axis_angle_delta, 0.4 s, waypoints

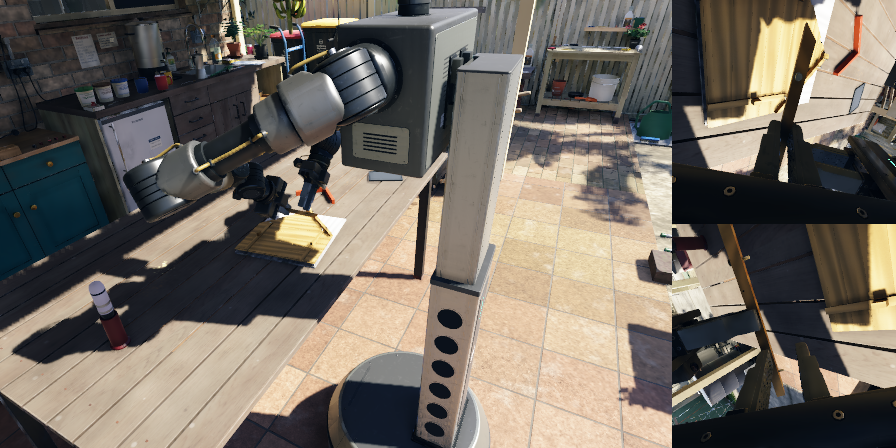R 366 -22 189, 0 70 -71, 0 -71 -70, 25. L 404 21 188, 2 -68 -74, 4 -73 68, 9. Base. Camera -241 881 767, 42 -75 -51, -88 -46 -4

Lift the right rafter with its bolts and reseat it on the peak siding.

right position: 2.9 -6.3 2.8; rotation: -1.00 0.00 0.02 14.4
left position: 2.6 6.3 1.9; rotation: 0.70 0.14 0.70 24.8; gripper: 0.0
